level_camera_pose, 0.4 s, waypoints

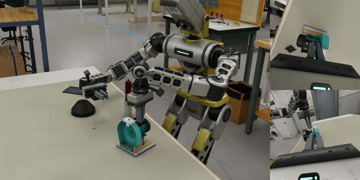R -137 552 1264, 54 -3 -84, -84 0 -54, 10. L 25 579 1104, 0 100 0, -64 0 -77, 6. Base. Camera 724, 0 38 93, 100 -1 0
R466638566554497416416500446010 L506645526500600500436500423006 B500500500

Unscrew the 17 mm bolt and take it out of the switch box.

L506645526500600500436500423004
